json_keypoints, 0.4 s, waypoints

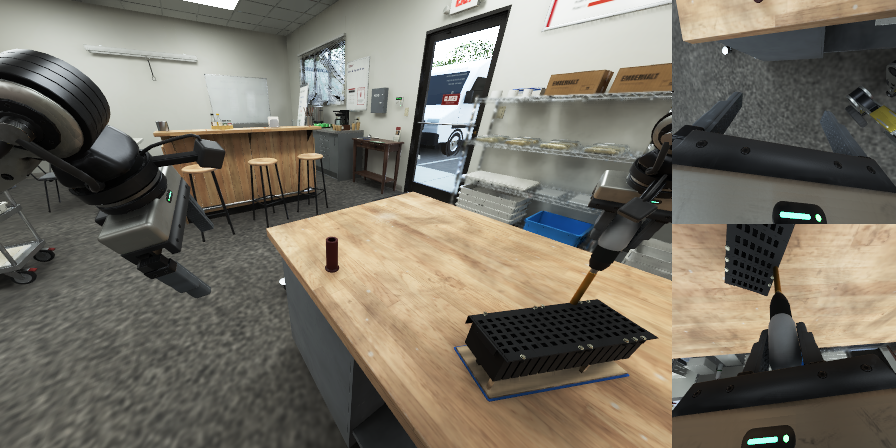R 597 -386 272, 36 -22 -91, 52 86 -1, 34. L 346 280 290, 42 0 -91, -78 -51 -36, 108. Base. Camera 128 23 476, 87 22 -45, 24 -97 0
{"right": {"points": [553.7, -359.1, 380.4, 582.7, -409.2, 271.8, 610.9, -362.6, 271.5]}, "left": {"points": [295.3, 280.6, 398.5, 296.2, 247.5, 266.5, 395.7, 313.4, 312.9]}, "base": [0.0, 0.0, 0.000]}

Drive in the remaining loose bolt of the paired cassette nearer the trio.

{"right": {"points": [551.7, -355.4, 396.0, 583.3, -400.6, 287.0, 606.3, -362.4, 287.0]}, "left": {"points": [295.9, 280.1, 398.2, 296.8, 247.1, 266.3, 396.4, 312.9, 312.5]}, "base": [0.0, 0.1, 0.000]}
